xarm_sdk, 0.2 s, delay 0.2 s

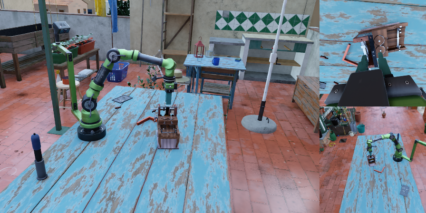R 391 -239 230, 0 -1 -100, -51 -86 1, 30. Camera -461 -1364 811, 53 75 -40, 83 -56 4
arm.set_servo_cartesian([390.8, -239.2, 229.6, 179.2, -0.3, -30.9])
arm.set_gripper_position(271)

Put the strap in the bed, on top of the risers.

arm.set_servo_cartesian([389.1, -240.0, 230.1, 180.0, 0.1, -30.9])
